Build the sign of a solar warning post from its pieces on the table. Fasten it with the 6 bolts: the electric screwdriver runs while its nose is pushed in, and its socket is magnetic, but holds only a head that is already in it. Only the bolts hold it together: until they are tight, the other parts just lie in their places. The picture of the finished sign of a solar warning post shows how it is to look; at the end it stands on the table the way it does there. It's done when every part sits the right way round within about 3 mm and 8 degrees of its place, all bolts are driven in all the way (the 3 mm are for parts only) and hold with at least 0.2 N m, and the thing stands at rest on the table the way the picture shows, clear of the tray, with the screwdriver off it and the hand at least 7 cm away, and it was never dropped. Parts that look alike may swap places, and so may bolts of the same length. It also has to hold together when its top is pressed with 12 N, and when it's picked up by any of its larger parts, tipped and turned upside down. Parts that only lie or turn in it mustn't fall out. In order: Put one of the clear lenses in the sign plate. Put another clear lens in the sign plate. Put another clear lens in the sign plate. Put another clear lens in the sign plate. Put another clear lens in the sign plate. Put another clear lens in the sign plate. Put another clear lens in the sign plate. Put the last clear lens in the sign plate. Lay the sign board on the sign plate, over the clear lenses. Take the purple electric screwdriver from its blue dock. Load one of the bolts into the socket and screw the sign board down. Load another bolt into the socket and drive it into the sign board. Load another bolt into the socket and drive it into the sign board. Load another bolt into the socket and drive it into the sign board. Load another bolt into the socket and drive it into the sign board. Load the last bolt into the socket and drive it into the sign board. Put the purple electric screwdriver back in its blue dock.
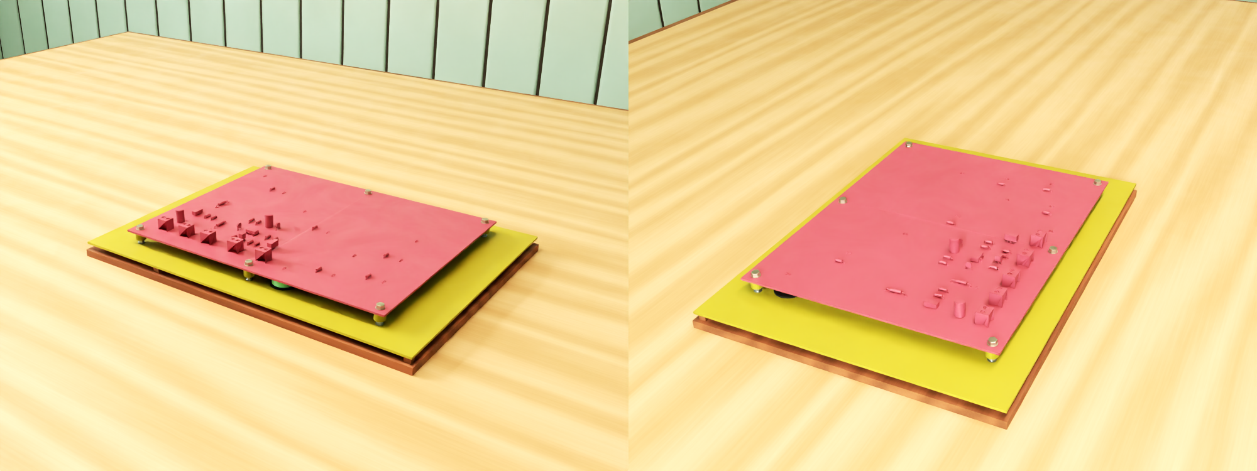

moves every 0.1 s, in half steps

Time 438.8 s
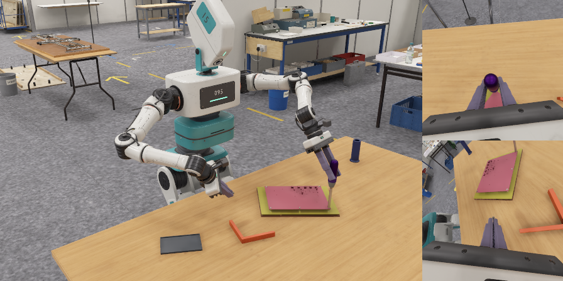C522 R516704613549571551515550415002e418651614 L616687609540582459428500430032e597619711

R542482545492470456500
R542482544492472456500
R542480545490474456500
R543478547489476454500
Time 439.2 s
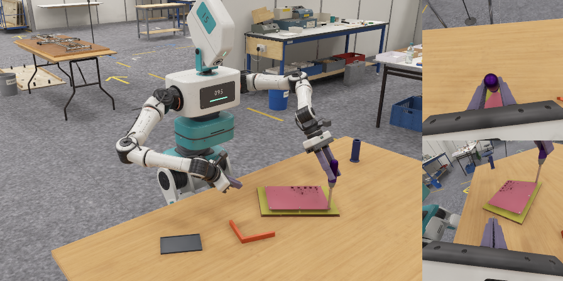C522 R526700623559557558548533419002e418656615 L616687609540581458428500430032e597619711

R542480545489476454500
R541484542487478455500
R540484540488482457500
R535490536491486466500 L502512499
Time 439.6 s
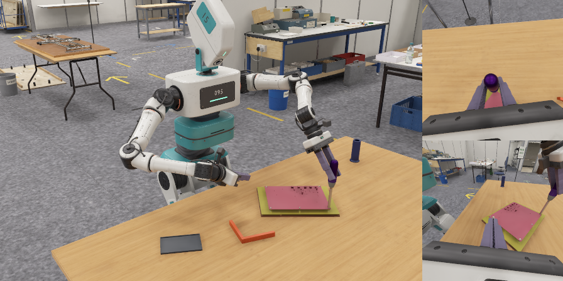C522 R535696633566541563567506426002e420663618 L616687609540581458428500430032e597619711

R529500532494492480500e515516503
R521506523498496492500
hold
R503502501500500500500
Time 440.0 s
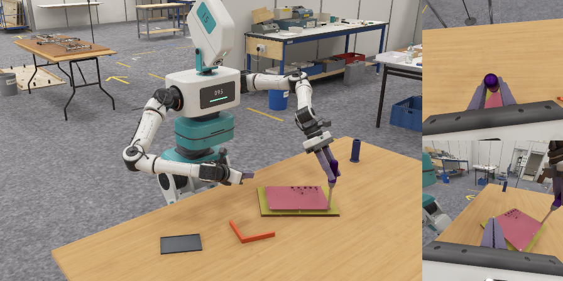C522 R538696637566538564569500428002e423666618 L616687609540581458428500430032e597619711

hold
hold
hold
hold
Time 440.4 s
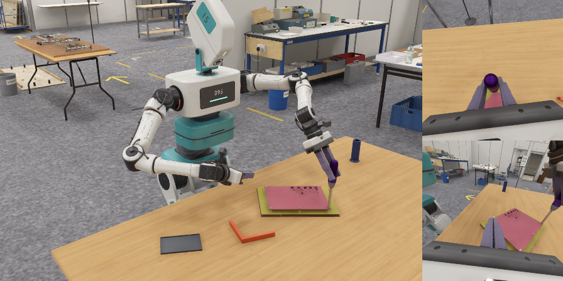C522 R538696637567538564569500428002e423666618 L616687609540581458428500430032e597619711

hold
hold
hold
hold
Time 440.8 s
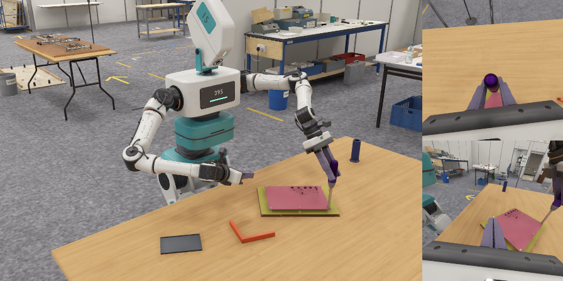C522 R538696637567538564569500428002e423666618 L616687609541581459429500430032e597619711

hold
L502510499
hold
hold
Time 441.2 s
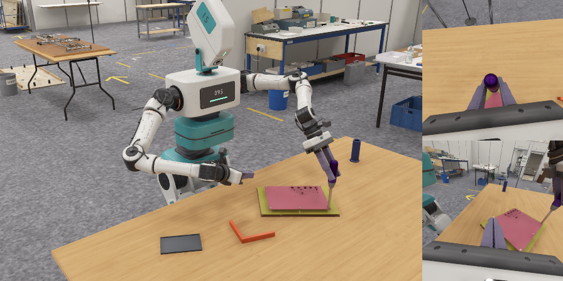C522 R538696637567538564569500428002e423666618 L616687609541581458428500430032e597619711

hold
L502504499
L501496497
L499492498
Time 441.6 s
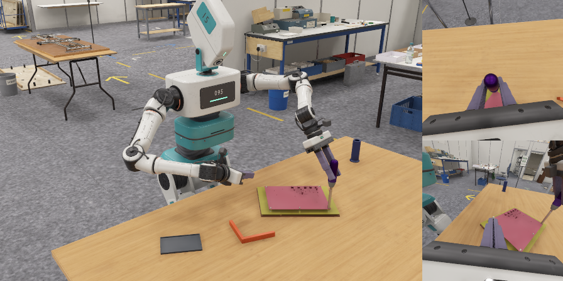C522 R538696637567538564569500428002e423666618 L616686609540581458428500430032e597618711

L499488498
L499480498
L499474498
L499488503
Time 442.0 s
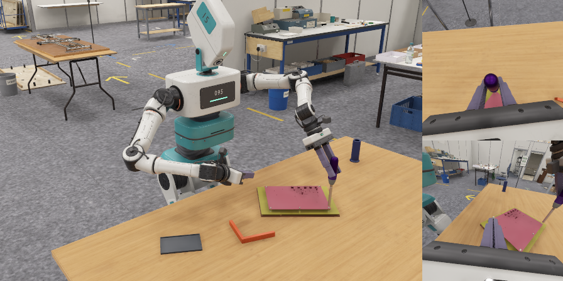C522 R538696637567538564569500428002e423666618 L616683609541581458428500430032e597617711

hold
hold
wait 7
R503502501 L498492501
R512506509 L500472500
